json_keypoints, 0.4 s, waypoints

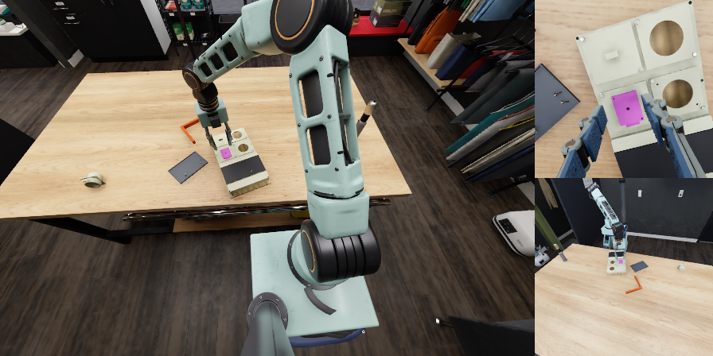R 498 271 862, 0 0 -100, 30 -95 0, 51. Base. Camera -13 129 1427, 50 -5 -87, -9 -100 0
{"arm": {"points": [498.1, 270.7, 982.1, 487.6, 304.7, 862.1, 508.7, 236.9, 862.1]}, "base": [0.0, 0.0, 0.000]}

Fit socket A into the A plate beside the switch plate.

{"arm": {"points": [478.9, 299.4, 991.6, 481.0, 336.4, 871.7, 477.2, 262.8, 871.6]}, "base": [0.0, 0.1, 0.000]}
